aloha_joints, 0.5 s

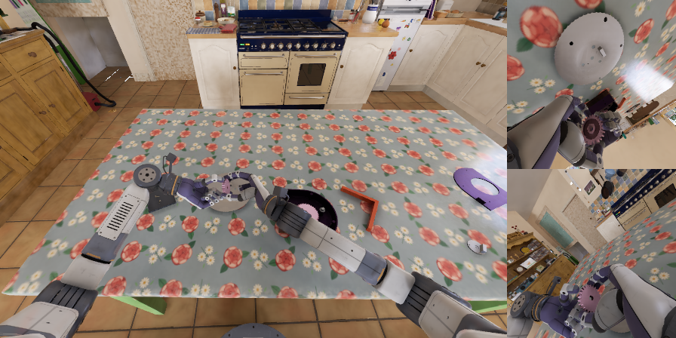R joints 23 28 -55 110 2 -19 116, 499 82 905, 8 98 -18, 100 -8 2, 46, tips 15 18 124, 23 79 125, 6 79 125, -10 43 56, -22 42 51. L joints 20 30 -19 95 99 -79 110, 501 84 904, -1 -97 26, 1 26 97, 36, tips 15 -13 116, 16 -82 118, 6 -45 63, -10 -42 56, -22 -41 51. Torso joints 668. Base. Camera 130 0 1379, 69 0 -73, 0 -100 0
[0.345, 0.528, -0.323, 1.654, 1.722, -1.377, 1.921, 0.37, 0.015, -0.013, 0.116, 0.016, -0.082, 0.118, 0.006, -0.045, 0.063, -0.010, -0.042, 0.056, -0.022, -0.041, 0.051, 0.408, 0.485, -0.966, 1.914, 0.037, -0.335, 2.020, 0.48, 0.015, 0.018, 0.124, 0.023, 0.079, 0.125, 0.006, 0.079, 0.125, -0.010, 0.043, 0.056, -0.022, 0.042, 0.051, 0.668, 0.000, 0.000, 0.000]

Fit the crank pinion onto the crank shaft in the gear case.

[0.336, 0.540, -0.310, 1.639, 1.737, -1.389, 1.896, 0.37, 0.016, -0.012, 0.117, 0.016, -0.082, 0.119, 0.006, -0.045, 0.063, -0.010, -0.043, 0.056, -0.021, -0.042, 0.052, 0.408, 0.484, -0.967, 1.914, 0.037, -0.335, 2.020, 0.33, 0.016, 0.032, 0.122, 0.023, 0.073, 0.124, 0.006, 0.073, 0.124, -0.010, 0.043, 0.056, -0.021, 0.042, 0.051, 0.668, 0.000, 0.000, 0.000]
